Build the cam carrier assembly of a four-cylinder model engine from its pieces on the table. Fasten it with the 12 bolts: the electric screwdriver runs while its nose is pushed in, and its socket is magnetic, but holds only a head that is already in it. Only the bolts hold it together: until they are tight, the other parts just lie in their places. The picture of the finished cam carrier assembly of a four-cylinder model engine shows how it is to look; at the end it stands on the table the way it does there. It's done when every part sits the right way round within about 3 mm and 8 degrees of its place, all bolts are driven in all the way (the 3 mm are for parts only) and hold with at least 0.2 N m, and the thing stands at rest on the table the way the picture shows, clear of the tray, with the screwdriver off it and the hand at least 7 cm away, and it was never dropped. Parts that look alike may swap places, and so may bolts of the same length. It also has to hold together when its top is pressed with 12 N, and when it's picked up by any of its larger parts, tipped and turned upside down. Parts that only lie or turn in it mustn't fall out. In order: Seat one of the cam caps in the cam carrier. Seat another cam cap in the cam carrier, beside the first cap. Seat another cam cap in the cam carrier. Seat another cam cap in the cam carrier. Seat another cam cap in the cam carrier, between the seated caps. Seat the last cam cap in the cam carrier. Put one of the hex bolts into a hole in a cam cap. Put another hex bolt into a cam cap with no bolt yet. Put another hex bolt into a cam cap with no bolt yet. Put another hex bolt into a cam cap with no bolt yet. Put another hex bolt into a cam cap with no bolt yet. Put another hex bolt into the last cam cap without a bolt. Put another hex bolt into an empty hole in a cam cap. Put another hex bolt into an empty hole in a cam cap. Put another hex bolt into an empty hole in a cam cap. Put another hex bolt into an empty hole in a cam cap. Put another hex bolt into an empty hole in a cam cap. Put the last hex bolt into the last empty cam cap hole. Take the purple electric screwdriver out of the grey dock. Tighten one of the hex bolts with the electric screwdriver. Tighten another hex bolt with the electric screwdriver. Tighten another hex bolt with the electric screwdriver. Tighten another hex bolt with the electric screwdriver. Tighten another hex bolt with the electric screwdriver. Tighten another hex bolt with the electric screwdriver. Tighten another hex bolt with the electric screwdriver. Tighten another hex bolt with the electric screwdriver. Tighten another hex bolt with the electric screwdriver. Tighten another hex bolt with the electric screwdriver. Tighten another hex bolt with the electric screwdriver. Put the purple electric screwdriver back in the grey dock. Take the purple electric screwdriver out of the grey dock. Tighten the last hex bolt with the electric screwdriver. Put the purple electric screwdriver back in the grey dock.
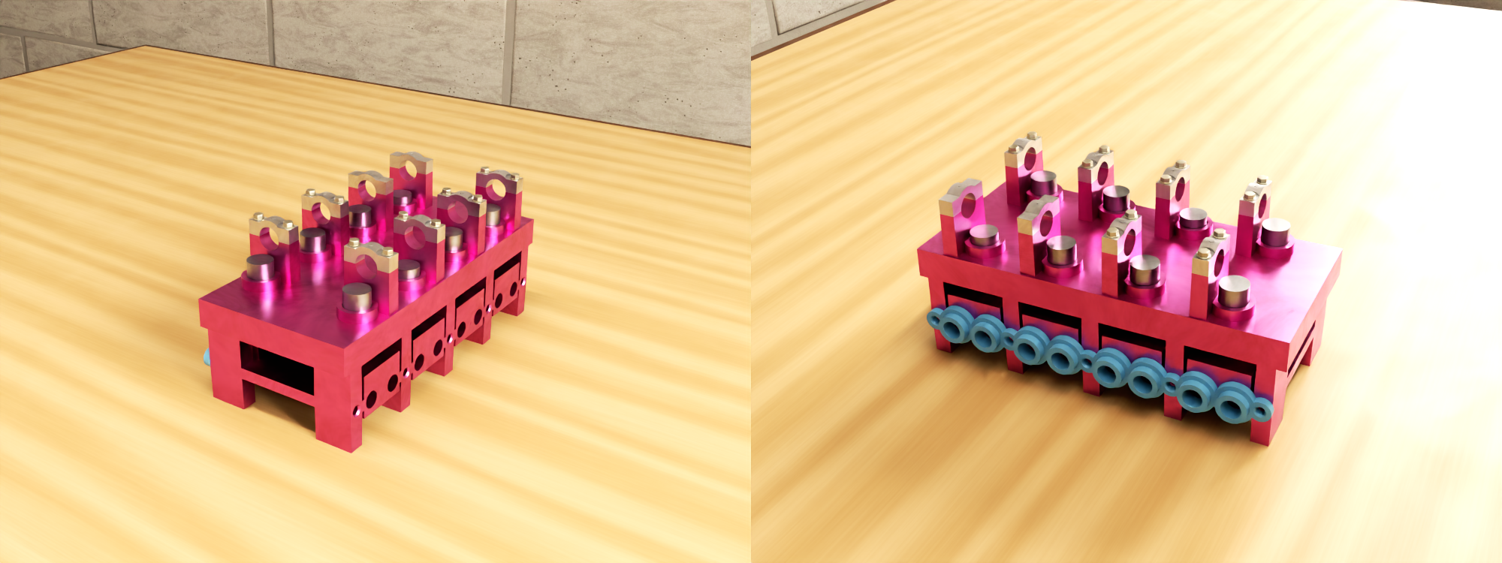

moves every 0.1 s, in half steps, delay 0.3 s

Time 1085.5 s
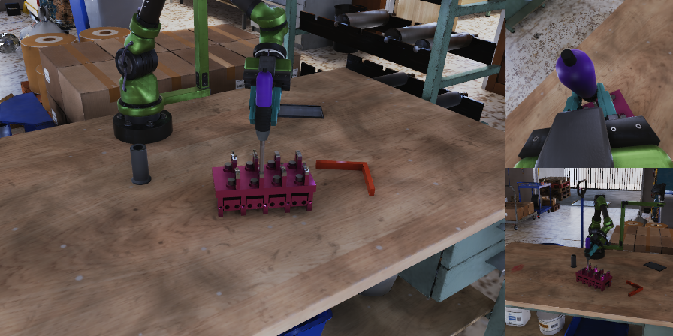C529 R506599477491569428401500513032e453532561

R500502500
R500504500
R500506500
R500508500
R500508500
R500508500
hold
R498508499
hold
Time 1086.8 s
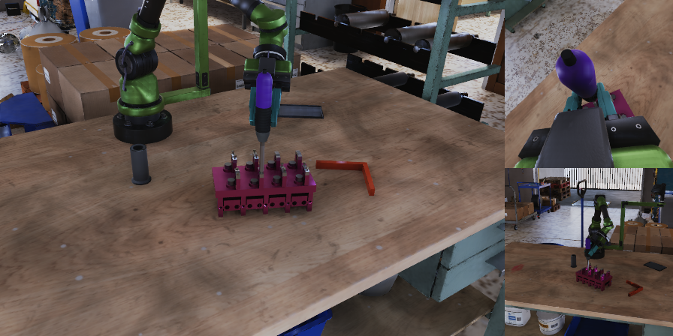C529 R506600477491569428401500513032e453532561

R500508500
hold
hold
hold
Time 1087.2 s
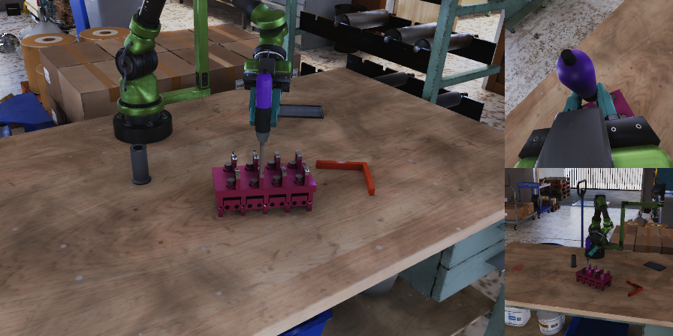C529 R506600477491569428401500513032e453532561

hold
hold
R500508500
hold
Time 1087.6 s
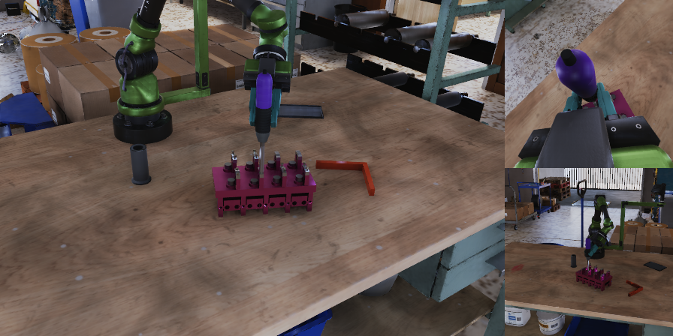C529 R506600477491569428401500513032e453532561

hold
hold
hold
hold
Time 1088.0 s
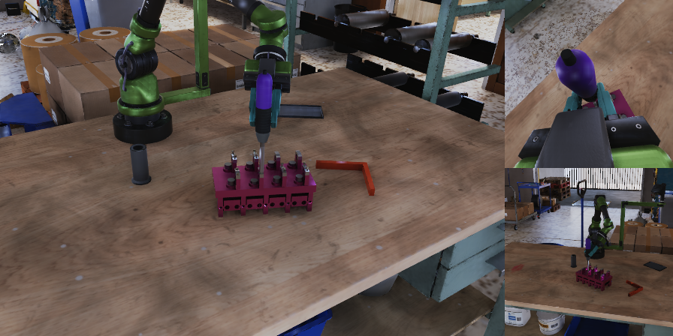C529 R506600477491569428401500513032e453532561

R500508500
hold
hold
hold
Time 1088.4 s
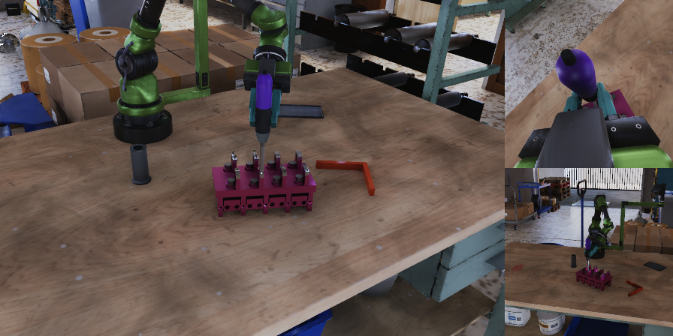C529 R506600477491569428401500513032e454533561

hold
hold
R500508500
hold
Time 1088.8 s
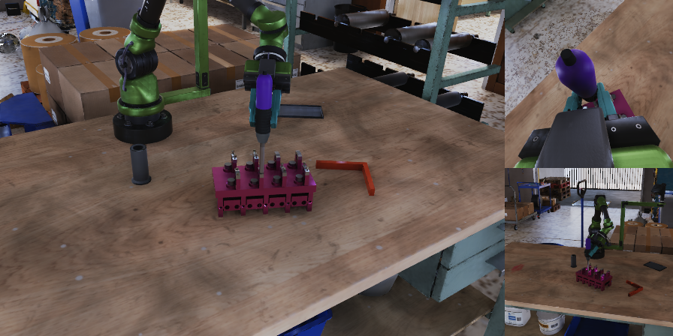C529 R506601477491569428401500513032e454533561

hold
hold
hold
hold
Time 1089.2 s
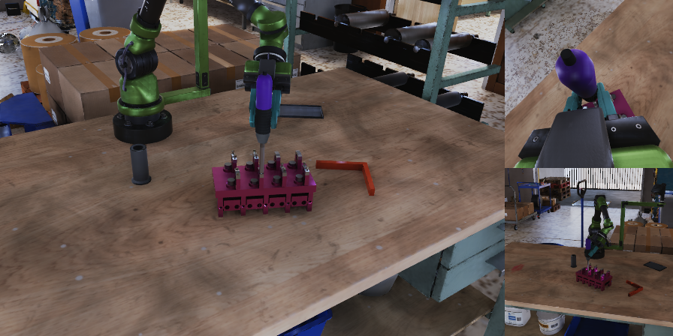C529 R506601477491569428401500513032e454533561

R500508500
hold
hold
hold
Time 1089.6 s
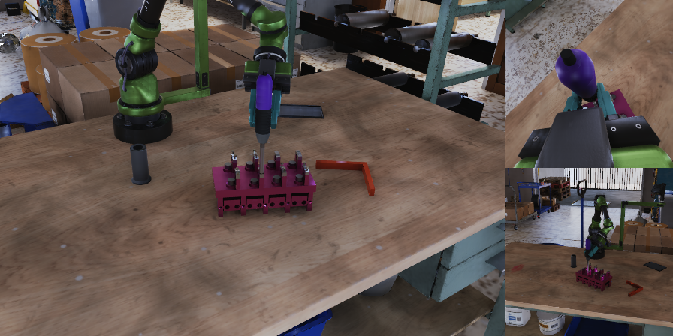C529 R506601477491569428401500513032e454533561

hold
hold
hold
hold
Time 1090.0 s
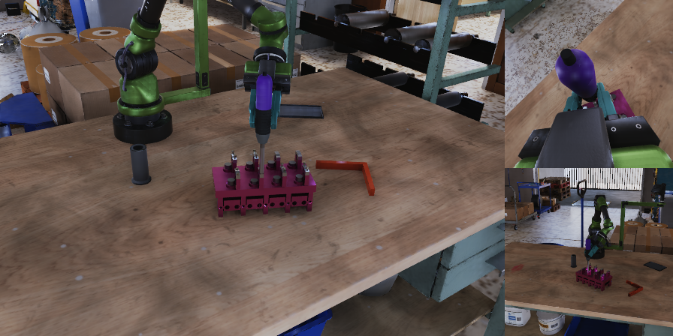C529 R506601477491569428401500513032e454533561

R500508500
hold
hold
hold
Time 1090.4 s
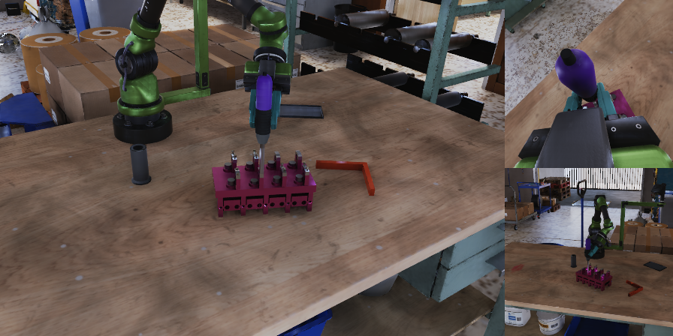C529 R506601477491569428401500513032e454533561

hold
hold
hold
R500508500
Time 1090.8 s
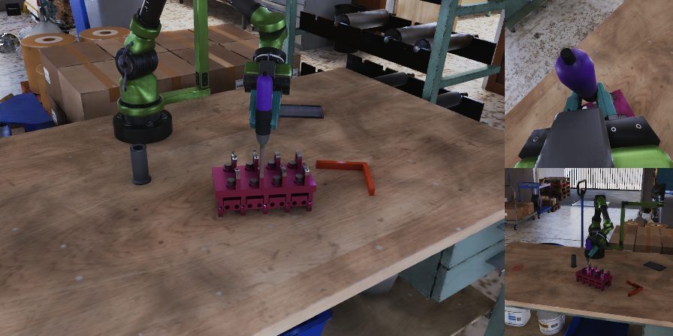C529 R506601477491569428401500512032e454533561

hold
hold
hold
hold
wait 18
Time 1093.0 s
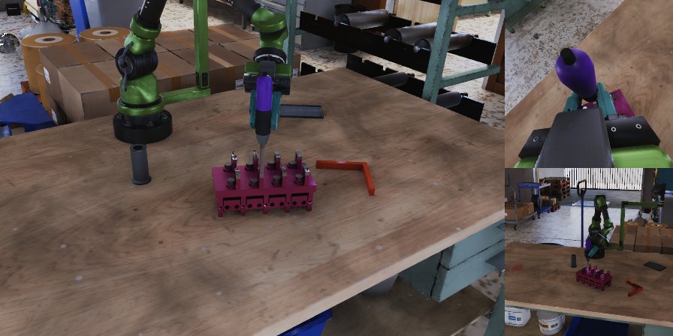C529 R506601477491569428401500513032e454533561

hold
hold
hold
hold
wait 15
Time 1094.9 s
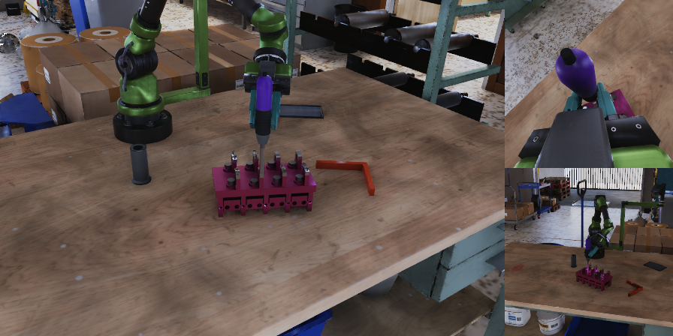C529 R506601477491569428401500513032e454533561

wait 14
R500504500
R500498500
R499488502
R499478502
R498466506
R499470514
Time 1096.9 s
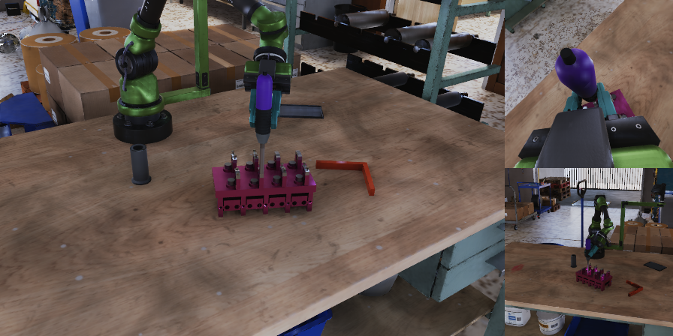C529 R506601477491569428401500513032e454533561

R500480520
R498490522
R498498519
R500502513
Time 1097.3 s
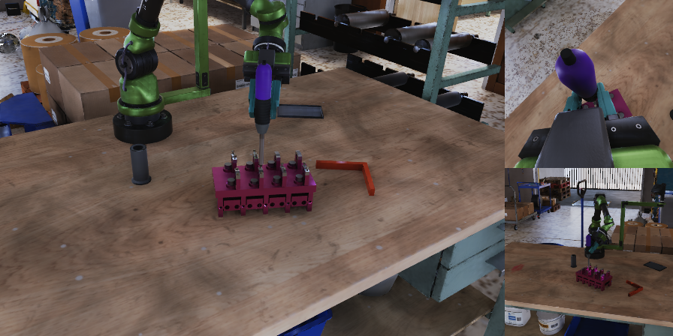C529 R506595480491569428401500513032e451531563

R499504507
R499504504
R499504502
hold
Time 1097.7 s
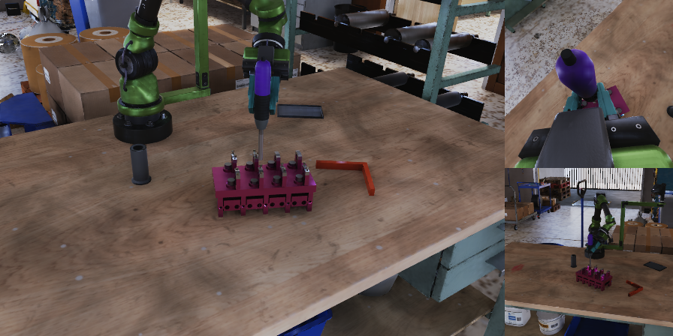C529 R506596482491569428401500513032e450530565

hold
R500498500
hold
hold
hold
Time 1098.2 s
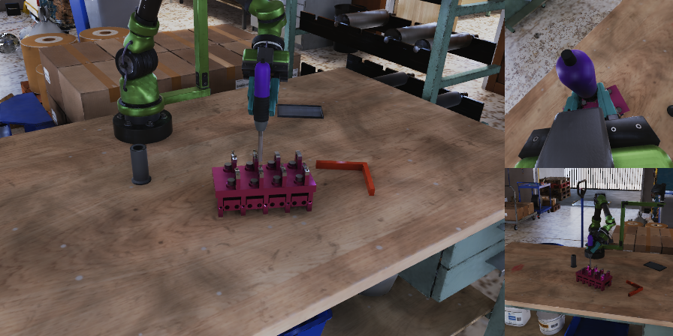C529 R506596482491569428401500513032e450530565

hold
hold
hold
hold
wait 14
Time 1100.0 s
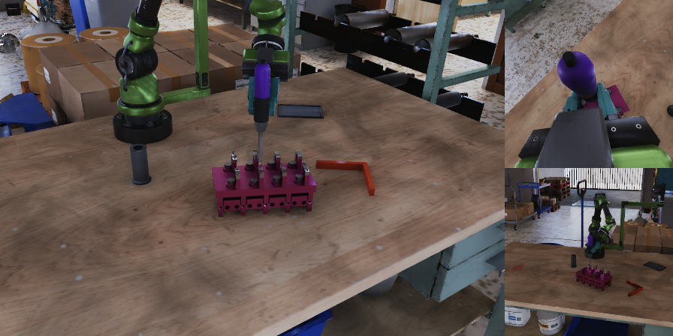C529 R506596482491569428401500513032e450530565

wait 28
R500500500
R503502500
R504504498
R503504500
R500504500
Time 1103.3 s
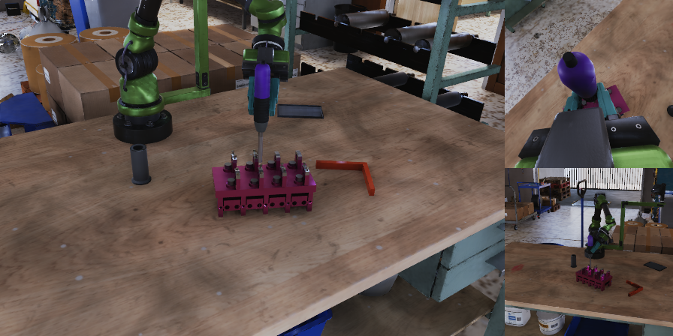C529 R506597482491569428401500513032e450530564

hold
hold
R500500500
R500502500
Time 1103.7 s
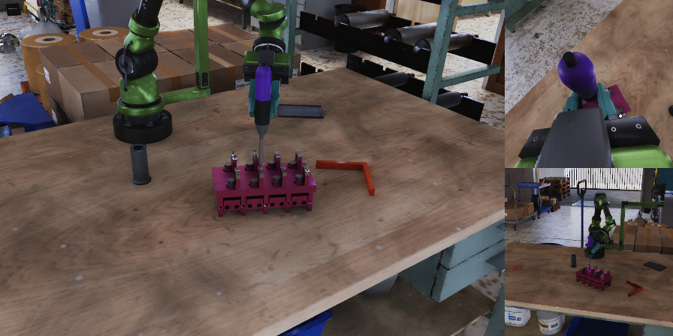C529 R506598482491569428401500513032e451531564

hold
hold
R499504502
hold
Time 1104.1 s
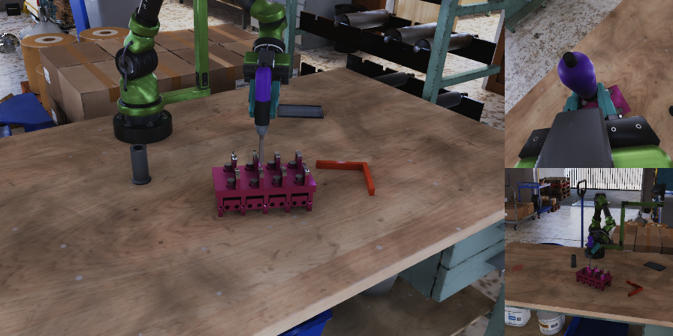C529 R506598482491569428401500513032e451531564

hold
hold
hold
hold
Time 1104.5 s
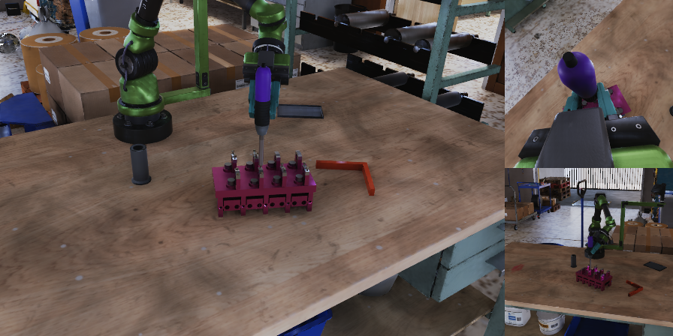C529 R506598482491569428401501513032e451531564

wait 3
R500502500
R500500500
R500498500
R499498502
hold
hold
R500500500
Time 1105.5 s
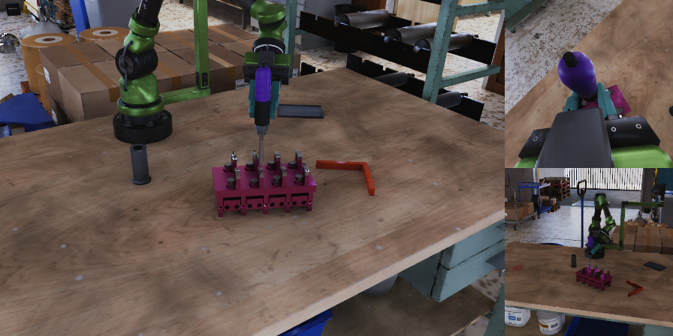C529 R506598482491569428401501513032e451531564

R500502500
hold
R502504501
hold
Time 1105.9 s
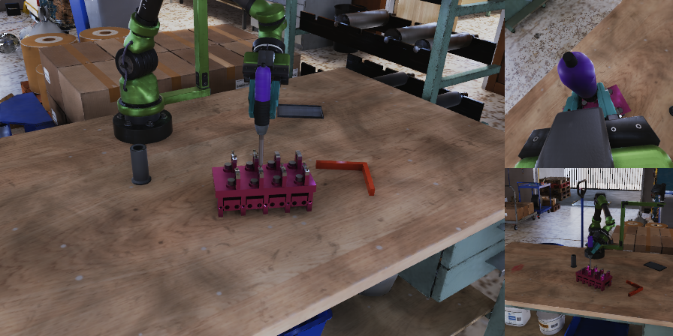C529 R506598482491569428401500513032e451531564

R499504502
hold
hold
hold
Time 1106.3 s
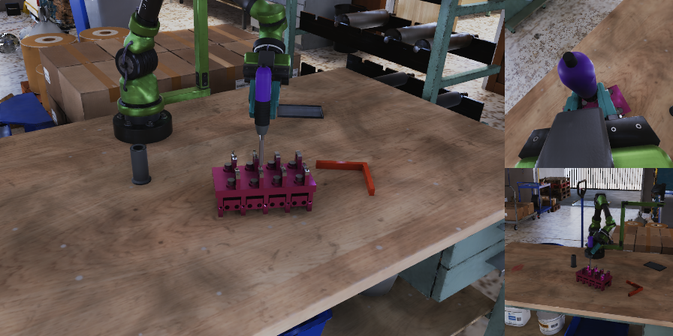C529 R506598482491568428401500513032e451531564

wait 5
R500502500
R500498500
R499498502
hold
R500498503
hold
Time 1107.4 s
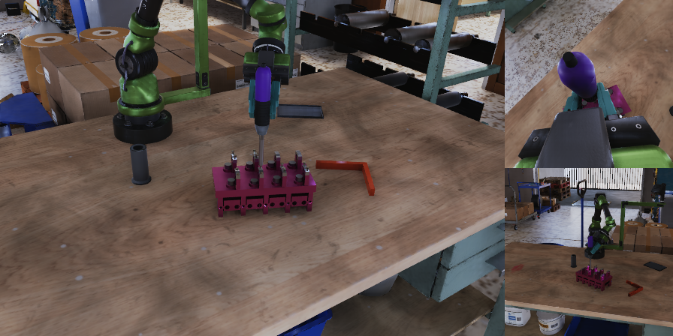C529 R506598482491569428401500513032e451531564

R500500503
hold
R499502502
R500504500
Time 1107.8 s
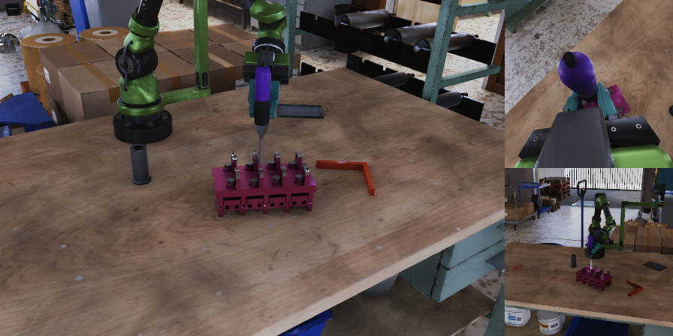C529 R506598482491569428401500513032e451531564

hold
hold
hold
hold
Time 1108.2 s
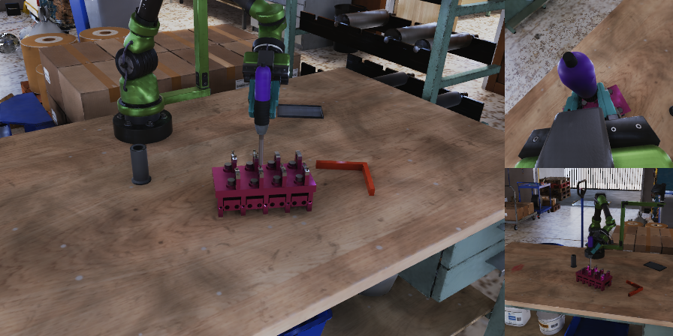C529 R506598482491568428401501513032e451531564

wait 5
R499502502
hold
R500504500
R502506501
hold
